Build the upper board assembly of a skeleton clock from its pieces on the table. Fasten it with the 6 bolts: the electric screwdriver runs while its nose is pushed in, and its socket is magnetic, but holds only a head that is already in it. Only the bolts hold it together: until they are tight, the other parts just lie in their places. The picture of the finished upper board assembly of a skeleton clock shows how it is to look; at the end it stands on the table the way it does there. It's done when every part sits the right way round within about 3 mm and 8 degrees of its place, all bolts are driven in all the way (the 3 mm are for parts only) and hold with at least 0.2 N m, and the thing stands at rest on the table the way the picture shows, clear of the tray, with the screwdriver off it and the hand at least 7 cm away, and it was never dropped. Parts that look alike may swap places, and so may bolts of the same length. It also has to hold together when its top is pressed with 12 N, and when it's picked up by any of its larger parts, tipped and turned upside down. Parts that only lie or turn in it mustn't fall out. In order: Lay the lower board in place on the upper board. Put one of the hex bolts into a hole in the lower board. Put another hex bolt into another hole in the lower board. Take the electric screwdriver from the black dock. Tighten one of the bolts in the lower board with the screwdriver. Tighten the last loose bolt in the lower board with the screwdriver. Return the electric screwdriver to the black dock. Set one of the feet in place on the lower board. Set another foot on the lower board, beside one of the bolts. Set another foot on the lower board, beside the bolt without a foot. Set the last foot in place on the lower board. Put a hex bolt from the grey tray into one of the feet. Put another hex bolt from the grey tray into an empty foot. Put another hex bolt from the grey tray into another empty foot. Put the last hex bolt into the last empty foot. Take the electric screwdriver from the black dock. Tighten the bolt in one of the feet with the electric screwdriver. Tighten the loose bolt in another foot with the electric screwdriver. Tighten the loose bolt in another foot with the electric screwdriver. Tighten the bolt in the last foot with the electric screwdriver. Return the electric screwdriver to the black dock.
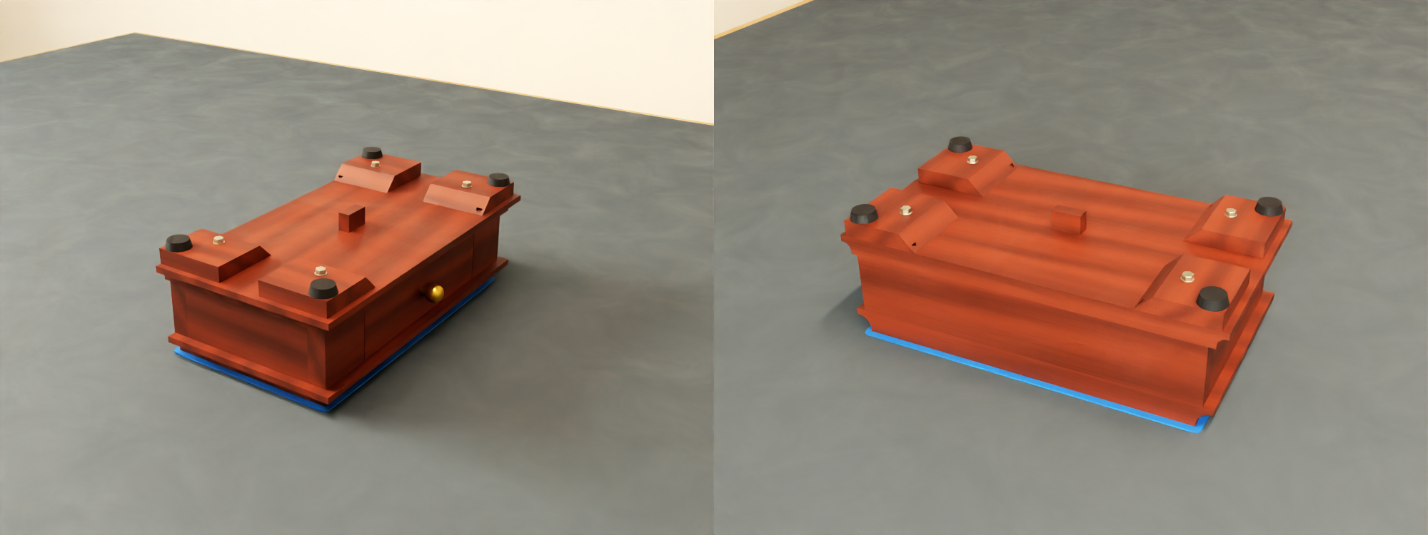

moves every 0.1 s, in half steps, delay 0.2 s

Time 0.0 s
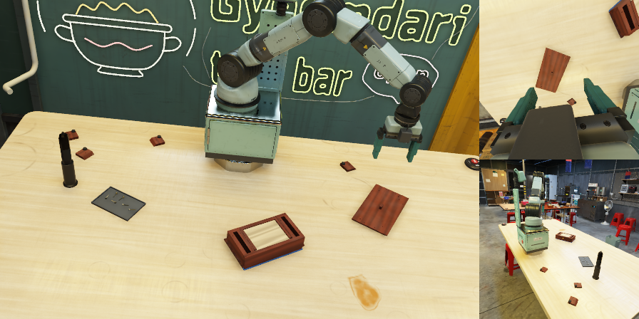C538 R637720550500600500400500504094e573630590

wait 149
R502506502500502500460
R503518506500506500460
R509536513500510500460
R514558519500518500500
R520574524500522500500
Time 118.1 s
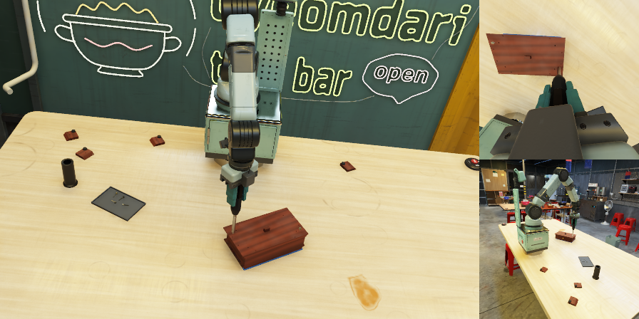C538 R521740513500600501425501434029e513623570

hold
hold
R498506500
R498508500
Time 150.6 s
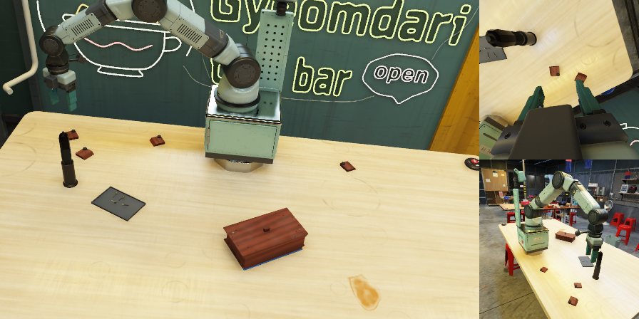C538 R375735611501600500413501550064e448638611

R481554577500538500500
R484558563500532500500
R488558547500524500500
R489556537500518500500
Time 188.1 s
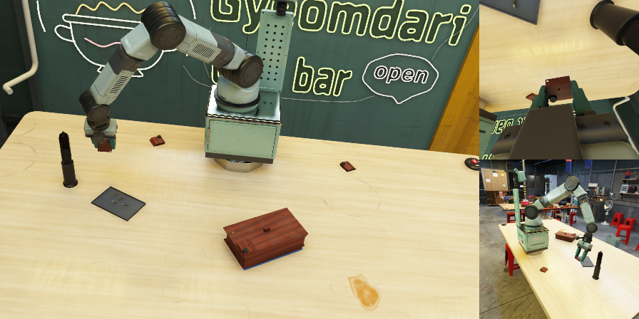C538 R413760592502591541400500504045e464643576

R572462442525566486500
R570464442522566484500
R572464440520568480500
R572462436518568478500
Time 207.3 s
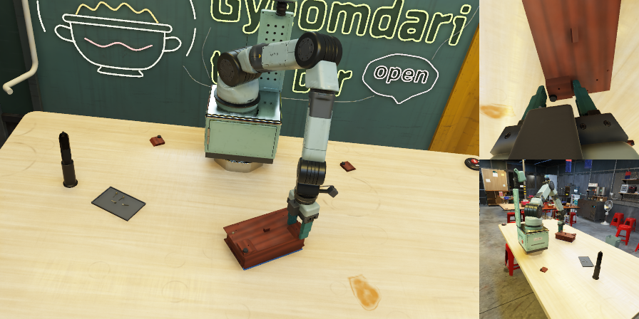C538 R570771519500600501453499588054e569647566

R535456557
R545476576
R552492587
R550502587
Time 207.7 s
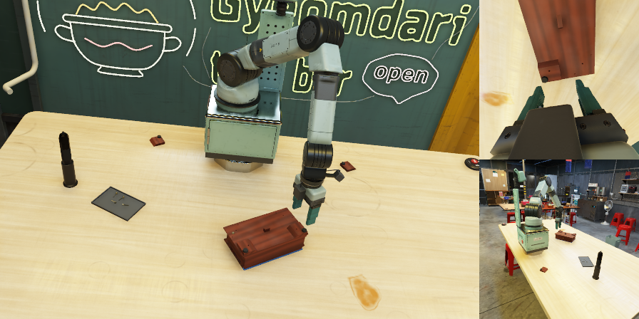C538 R575762528500600501453499588064e570638575

R554508589
R556508592
R554508591
R554508591
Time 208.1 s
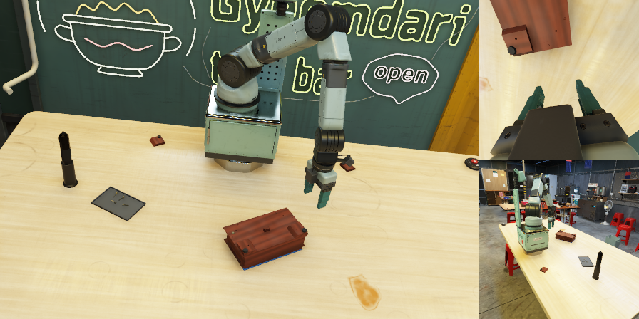C538 R586762547500600501453499588064e575634586

R552508587
R554510587
R554510587500498500500
R556510592
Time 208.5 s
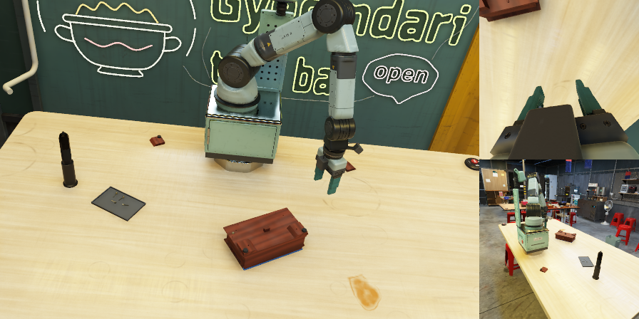C538 R597764566500600501453499588064e581632598

R554508589
R556508590
R554508587
R554508587
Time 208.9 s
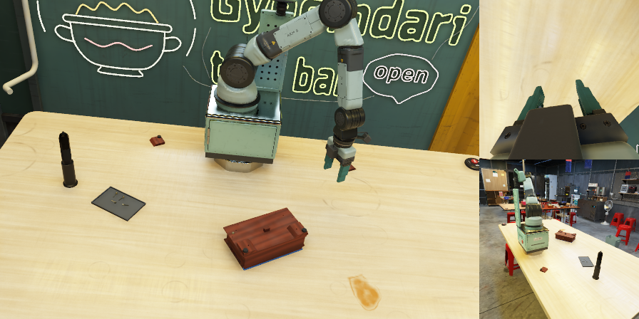C538 R608766584500600500452499588064e587634612

R556510590
R552510587
R551512583
R549516579
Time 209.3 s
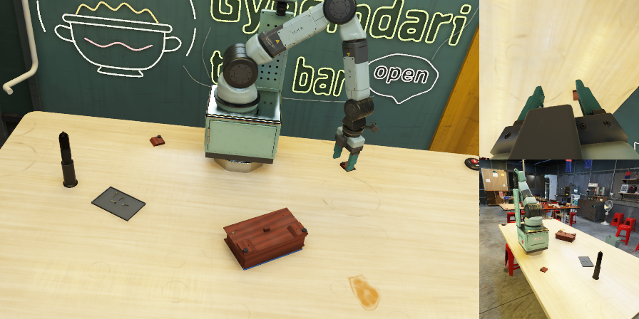C538 R619768603499600500452499588064e592636628

R540520564
R533526555
R524534540e517530516
R516542528
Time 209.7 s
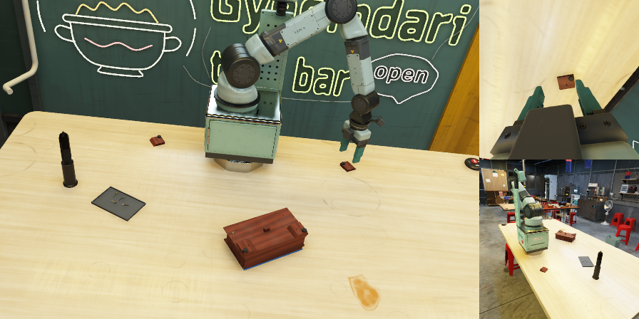C538 R628771618499600500452499588064e594642641

R509538513
R503528506
R502514500
R500506500
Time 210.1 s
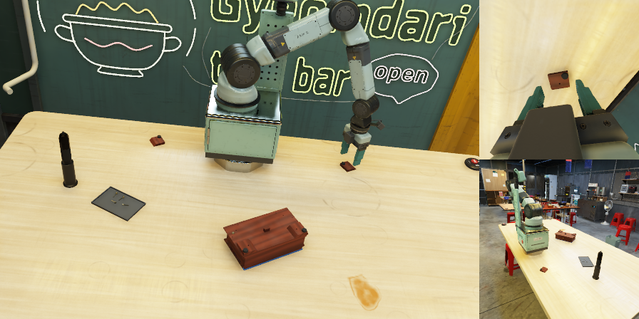C538 R631779623499600500452499588064e598648643

hold
R500500500
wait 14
R500500500500500500496
R500506500
R502516502
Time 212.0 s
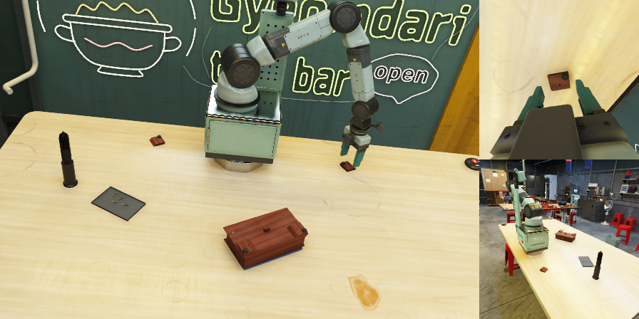C538 R631780623500600501452499588064e599650643

R502526502500502500500
R502532500
R502530500
R502522500
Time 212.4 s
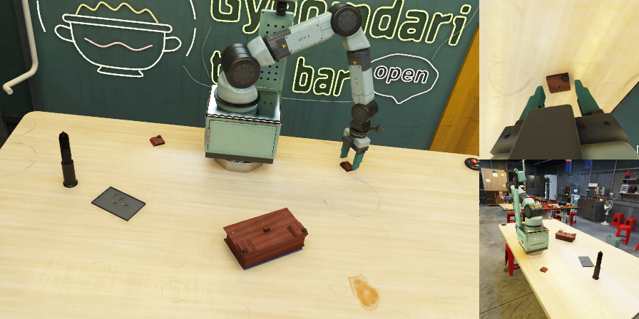C538 R631784624499600501453499588060e600652643

R500512500
hold
R500502500
R500500500500500500460
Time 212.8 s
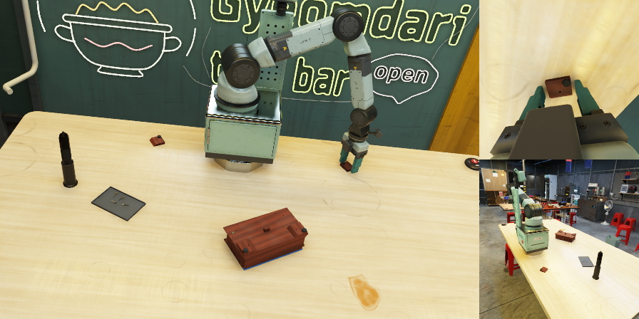C538 R632788624499600501453499588060e602656642

R500500500500500500460
R500500500500500500460
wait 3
R500500500500500500460
R500500500500500500490
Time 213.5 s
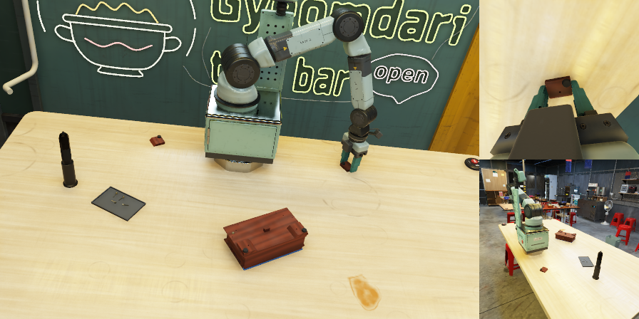C538 R632788624500600501453499588045e602656641

R500500500500500500490
R500500500500500500490
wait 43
R500496500
R500484500
R496466498
R480450482
R459444462
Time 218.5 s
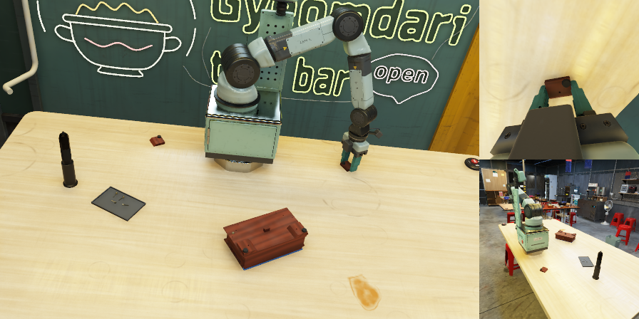C538 R632787624500600501453499588045e602655642

R441454442
R426466431
R422478429500500502500
R421480424
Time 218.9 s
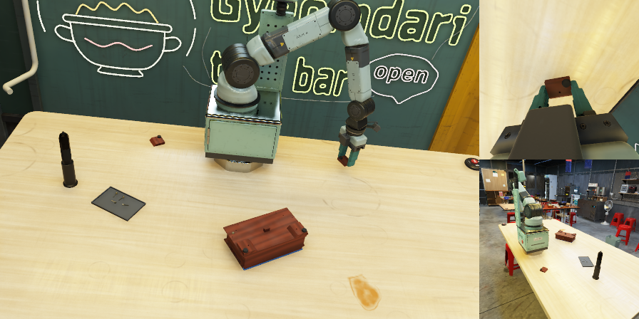C538 R624777616500600501453500588045e597644636

R423484425
R421486420
R421486420
R423486423
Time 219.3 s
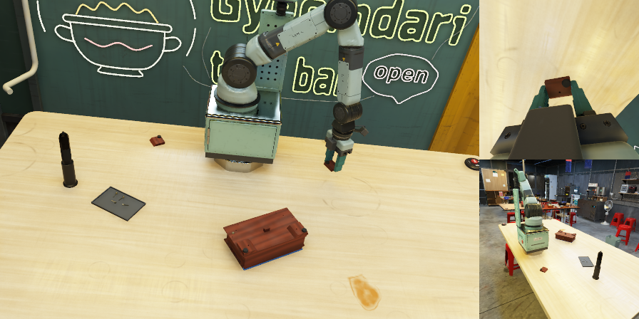C538 R608772601500600501453499588045e591636619

R425488425
R424490427
R424490427
R422488427
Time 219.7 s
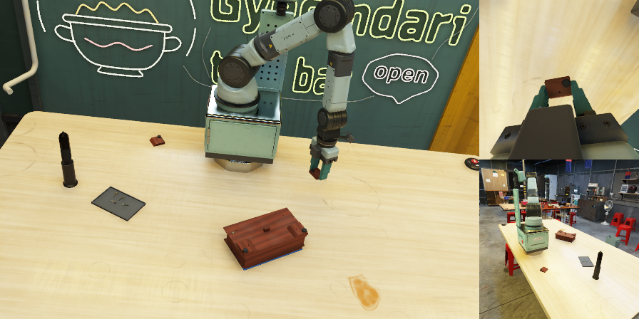C538 R592770584500600501453499588045e581632600

R422488427
R424486427
R423484423
R423482423
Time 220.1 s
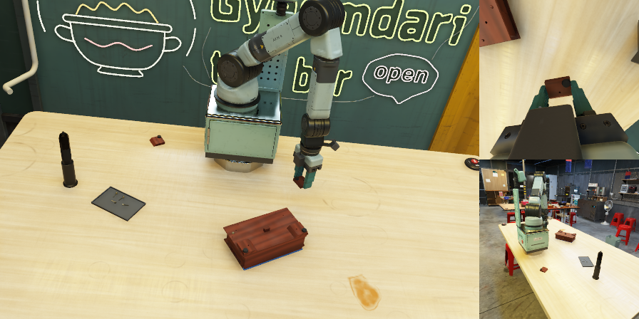C538 R577767569500600501453499588045e569629586

R423484425
R419486420
R421492422
R421494424
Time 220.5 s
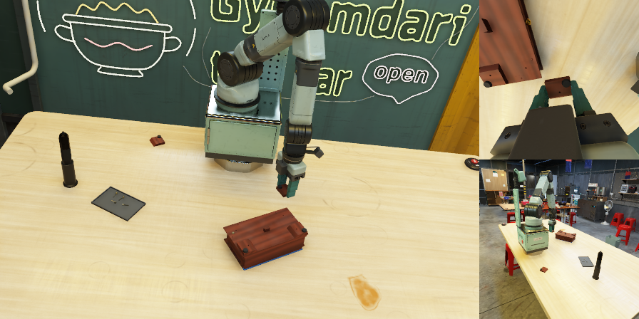C538 R561764553500600501453499588045e557627577

R422492427
R421488424
R424488427e446510471
R428492431
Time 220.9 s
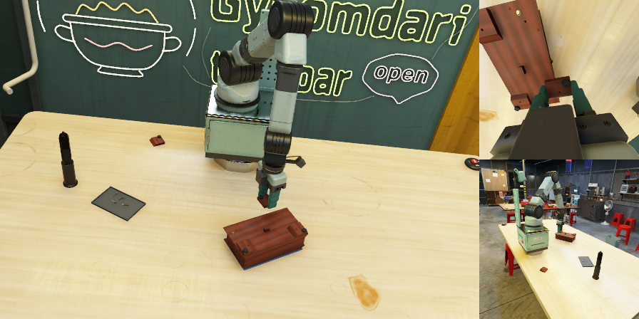C538 R545762537500600501453499588045e546628569

R441500444498502500500
R450508453
R465516465
R471522471
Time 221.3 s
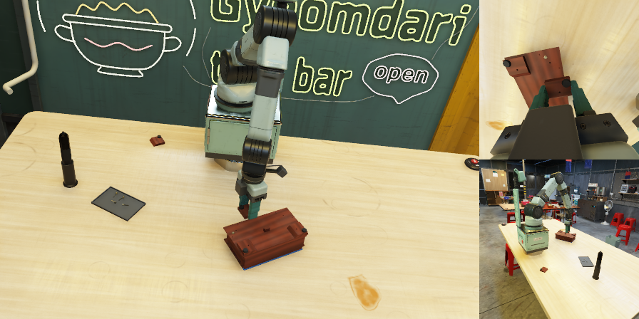C538 R530760523500600501453499589045e536631563

R482532482
R489536491
R496532496
R498524498
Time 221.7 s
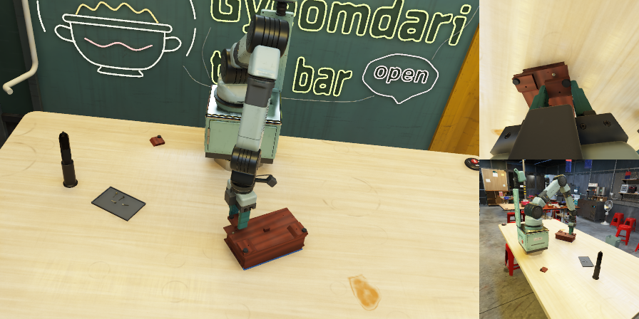C538 R524765516500600500454500589045e532636558

R500514500
hold
hold
hold
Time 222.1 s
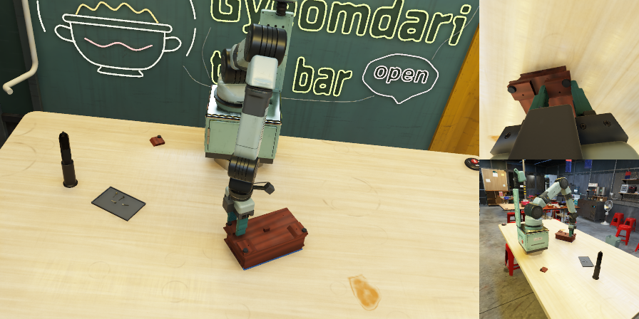C538 R523770516500600500454500589045e531640555

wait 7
R500504498502498500500
R498508496
R498510498500498500500
R500508500
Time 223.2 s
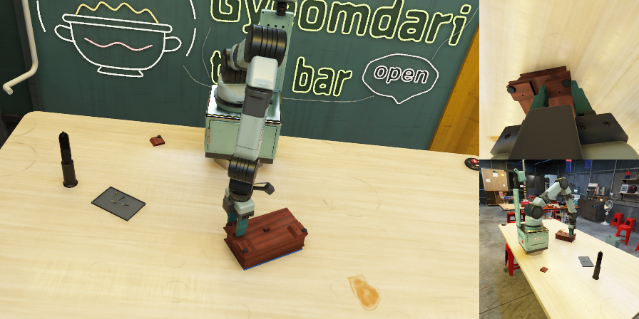C538 R523771516500600501453499588045e531640554

R500506500
R500504500
hold
hold
hold
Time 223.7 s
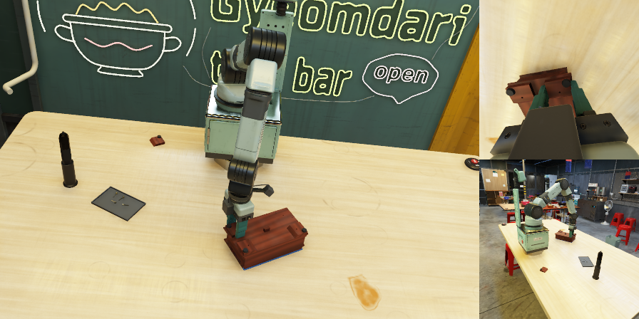C538 R523772515500600500453500588045e531641553

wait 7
R502502500500500500514
R502502500500500500509
hold
hold
hold
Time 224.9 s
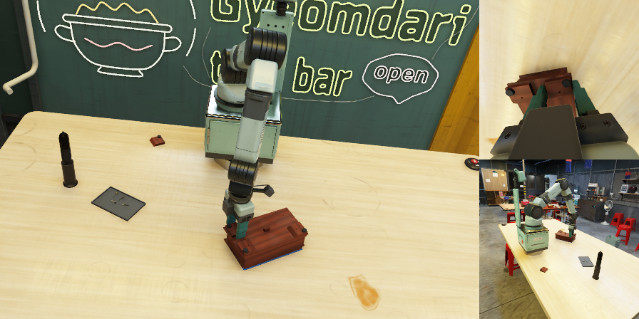C538 R523772516500600501453499588059e531642553

hold
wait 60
R500492500
R498478500
R489460507500500500510
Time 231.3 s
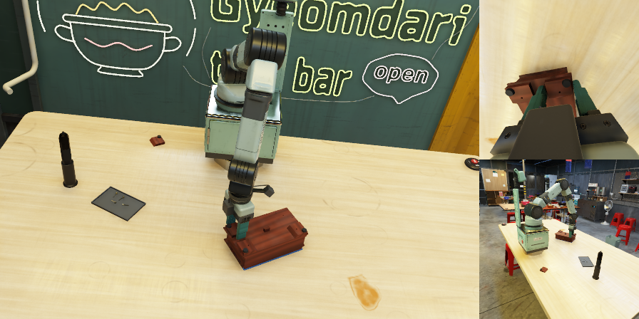C538 R523772516500600501453499588054e531642553

R474446520
R452446538
R431464556
R420486565
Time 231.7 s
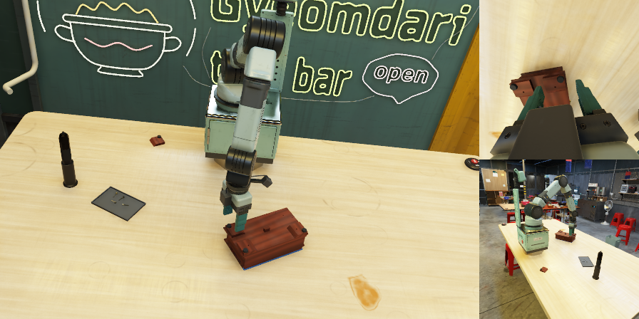C538 R520764518500600500453500588064e530636558

R415496571
R417502573
R419504569500498500500
R419506569
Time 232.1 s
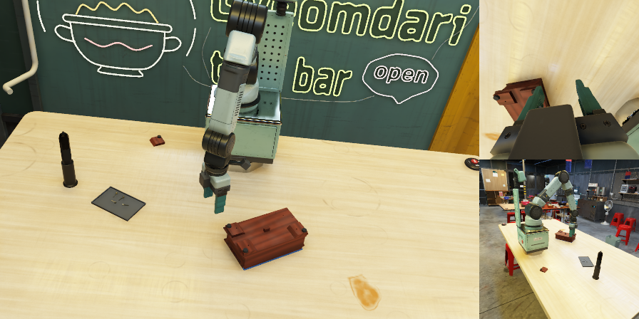C538 R503760532500600500453500588064e518628564

R419506571
R421508571
R425508569
R423506571
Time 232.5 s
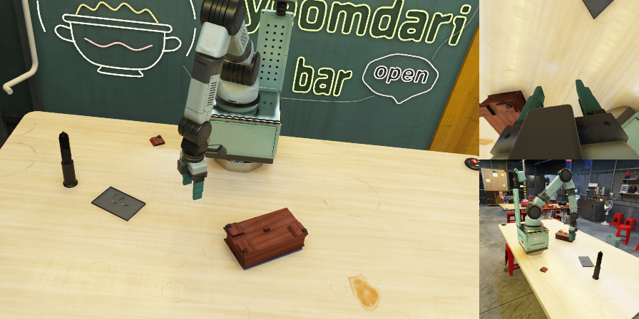C538 R486762546500600500452500588064e502626569

R423506571
R423506575502498500500
R423508577
R428506580
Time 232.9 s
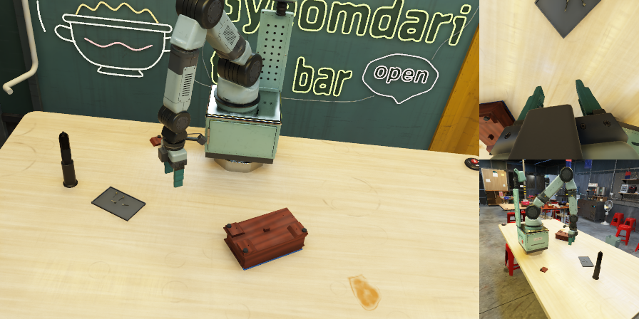C538 R470763561500600500452500588064e487626576

R434506582
R440506585
R445506591
R455506594
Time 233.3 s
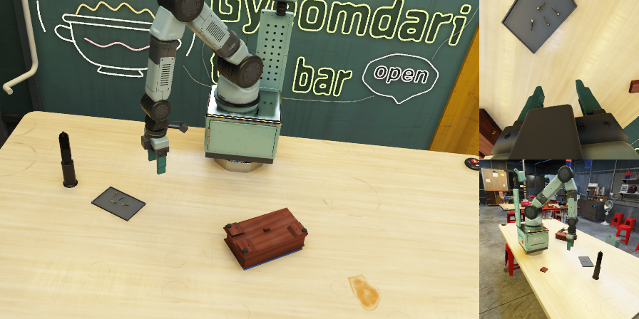C538 R455764577501600500451500587064e473626587

R463506601
R473508602500498500500
R484510603
R496510604
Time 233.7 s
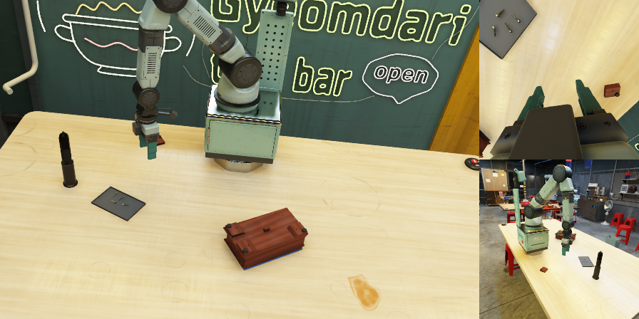C538 R446766597501600500451500587064e462627602

R505506601
R512508606
R515512600
R515518594
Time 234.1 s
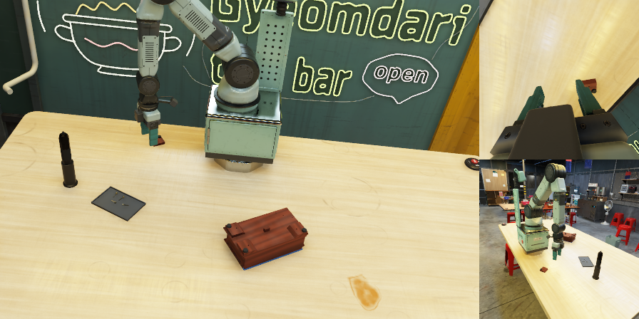C538 R445767619501600500450501587064e456628619

R513524580
R508530561
R506538541
R504538524
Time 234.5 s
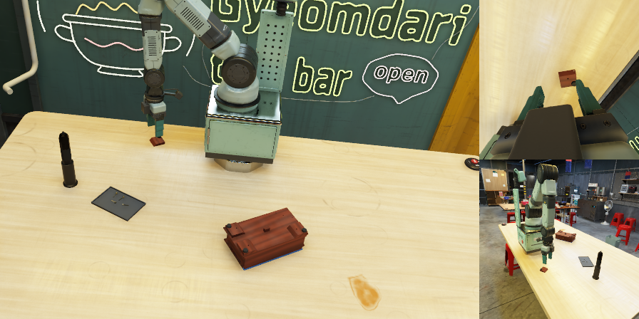C538 R448772636501600500450501587064e453631635

R503532510
R502522504
hold
hold
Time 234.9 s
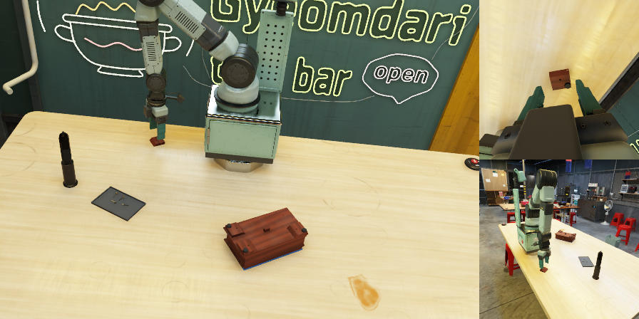C538 R449779641501600500450501587064e448638640

hold
hold
R500500500500498500500
hold
hold
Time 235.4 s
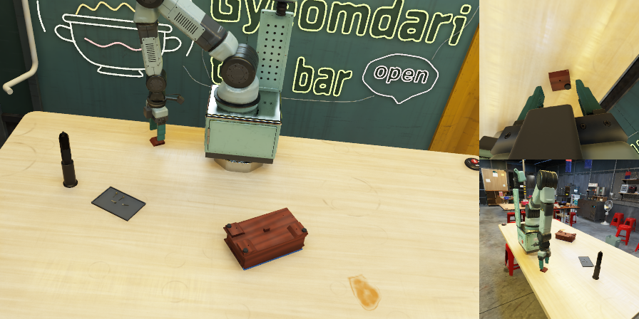C538 R449779641501600500450500587064e447639639

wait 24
R500502500500500500496
R500510500500502500500
R500520502
R498530502
R498536500500502500500
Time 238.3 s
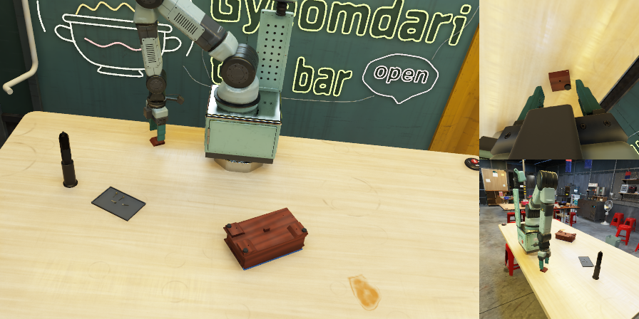C538 R449780641501600500450500587060e446640639

R500530500
R500520502
R502510502
hold
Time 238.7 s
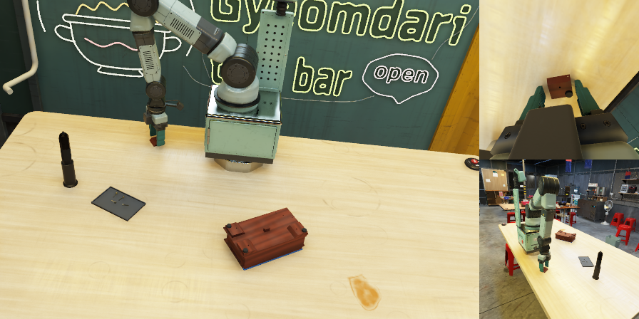C538 R448787641501600500451501587060e442647639

hold
R500500500500500500460
R500500500500500500460
R500500500500500500460
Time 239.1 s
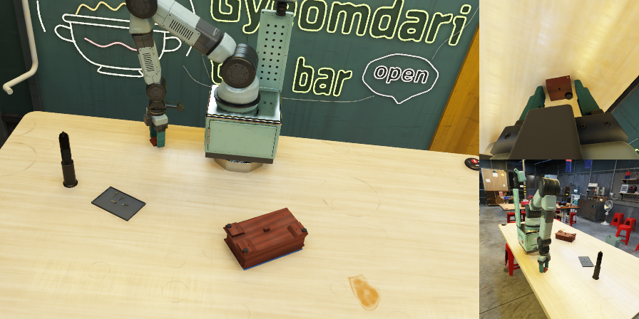C538 R449788641501600500451500587060e441648639

R500500500500500500490
R500500500500500500490
R500500500500500500490
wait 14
R500492498
R498474498
R497458484
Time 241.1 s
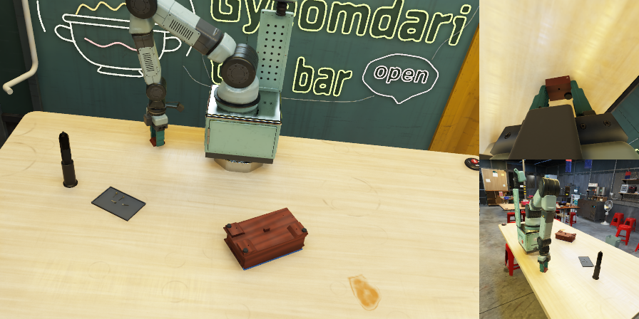C538 R449788641501600500451500587045e441648639

R494446459
R492446431
R492460411
R493474401
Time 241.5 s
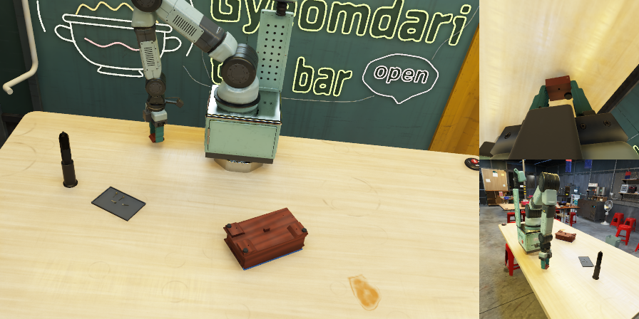C538 R448780638500600500451500587045e446640636

R494480395
R494484393
R499488398
R510490396
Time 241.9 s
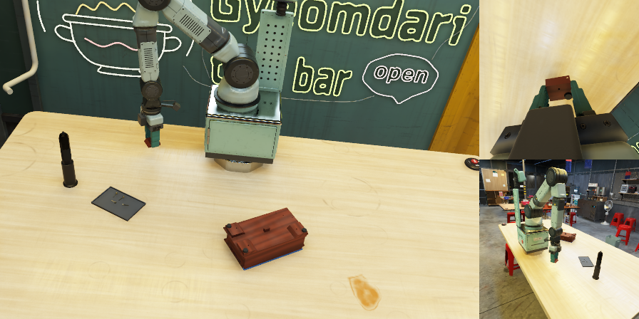C538 R447773618501600500451500587045e451633618

R521490398500502500500
R532488396
R537488401
R545488404
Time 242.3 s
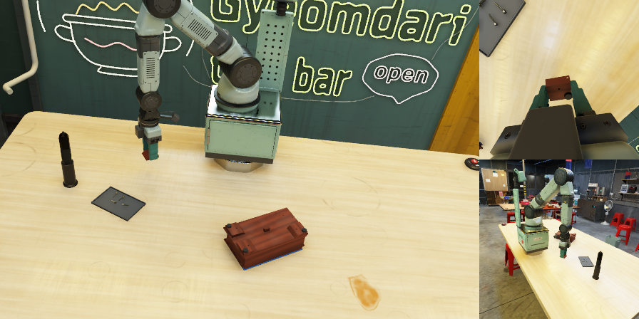C538 R449771596501600501452500587045e458631600

R551488404
R557490409
R564490414
R573488424
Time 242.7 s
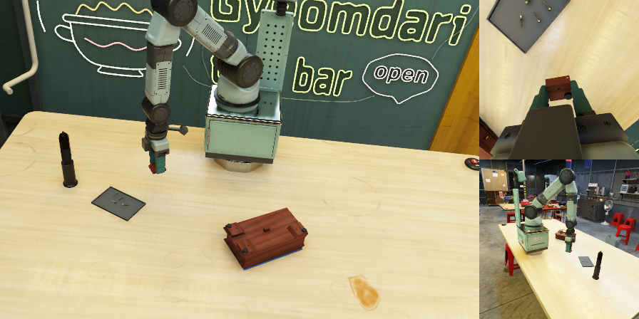C538 R458768576501600501452499588045e470630585

R583488429
R590488436
R593490444
R597490451
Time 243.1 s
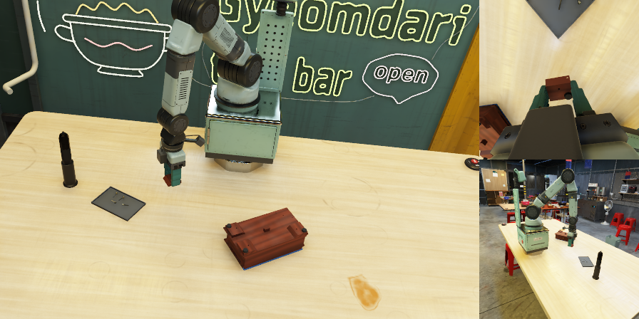C538 R473766560500600501452499588045e486628573

R601492455
R600492461500502500500
R602492465
R603490469
